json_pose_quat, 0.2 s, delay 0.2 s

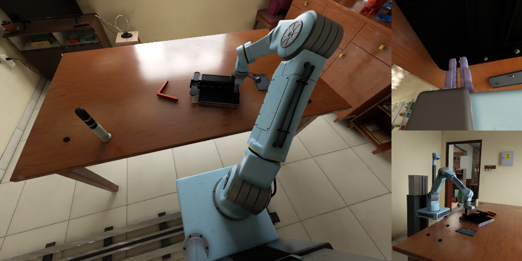R 559 -196 71, -3 1 -100, 93 -37 -3, 6. Base. Camera 8 168 628, 52 -13 -84, -24 -97 0
{"arm": {"position": [0.559, -0.196, 0.071], "rotation": [0.013, -0.828, -0.561, 0.009], "gripper": 0.006}, "base": [0.000, 0.000, 0.000]}

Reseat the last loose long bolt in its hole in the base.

{"arm": {"position": [0.559, -0.196, 0.073], "rotation": [0.012, -0.828, -0.561, 0.010], "gripper": 0.000}}
